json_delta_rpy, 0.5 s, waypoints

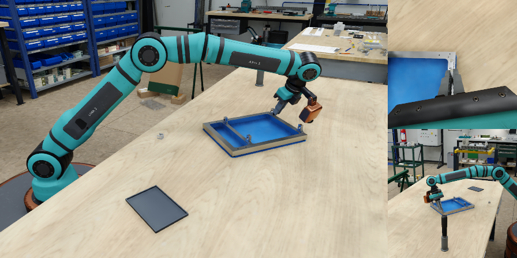R 885 400 51, -36 24 -90, 55 83 0, 6. Base. Camera 928 -765 518, -29 85 -44, 94 33 0

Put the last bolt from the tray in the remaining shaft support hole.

{"arm": {"position": {"x": 0.0, "y": 0.8, "z": -2.8}, "grip": 0.00}, "base": {"forward": -0.4, "left": -0.8, "turn_left": 0.0}}
